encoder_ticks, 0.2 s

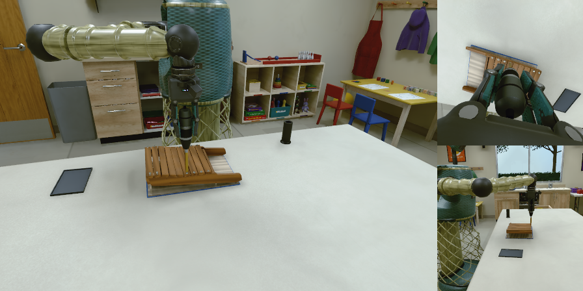R joints 91 31 92 99 91 93 -123, 748 -32 219, 0 0 -100, 18 -98 0, 35. Torso joints 626. Base. Camera 1463 4 517, -89 8 -45, 8 100 2
3086,2406,3099,3178,3088,3107,651,35,626,0,0,2048

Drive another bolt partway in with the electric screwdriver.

3091,2420,3110,3211,3096,3118,670,25,625,0,0,2048
